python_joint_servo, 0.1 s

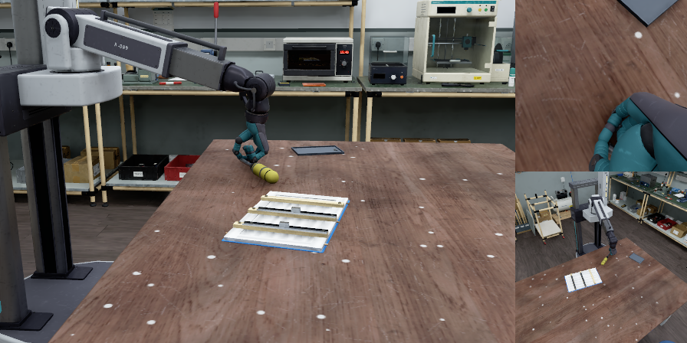R joints 16 75 139 5 -86 -40, 557 -135 772, -67 -13 -73, 64 41 -65, 0, tips 18 43 103, 20 54 102, 7 32 72, -8 29 65, -17 31 58. Torso joints 645. Base. Camera 745 -1701 1165, -8 96 -26, 100 8 0
arm.servo_j([0.283, 1.316, 0.139, 0.094, -1.501, -0.706])
arm.gripper.move(0.000)
arm.move_thumb(0.018, 0.043, 0.103)
arm.move_index(0.020, 0.054, 0.102)
arm.move_middle(0.007, 0.032, 0.072)
arm.move_ring(-0.008, 0.029, 0.065)
arm.move_little(-0.017, 0.031, 0.058)
torso.move(0.645)
base.move(0.000, 0.000, 0.000)

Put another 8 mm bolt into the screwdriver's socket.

arm.servo_j([0.285, 1.317, 0.140, 0.094, -1.502, -0.708])
arm.move_thumb(0.019, 0.047, 0.100)
arm.move_index(0.021, 0.050, 0.100)
arm.move_middle(0.007, 0.032, 0.070)
arm.move_ring(-0.008, 0.029, 0.063)
arm.move_little(-0.016, 0.031, 0.058)
